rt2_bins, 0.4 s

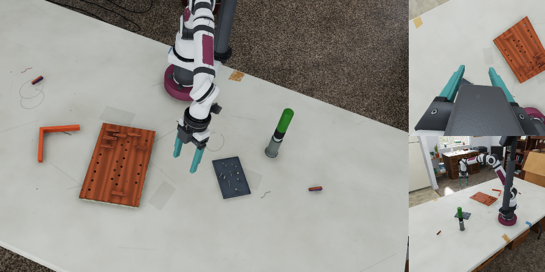R 467 178 245, 24 -3 -97, -43 -90 -8, 58. Camera 1062 356 1255, -56 -13 -82, -37 92 11

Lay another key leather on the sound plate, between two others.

0 114 199 128 128 120 168 69
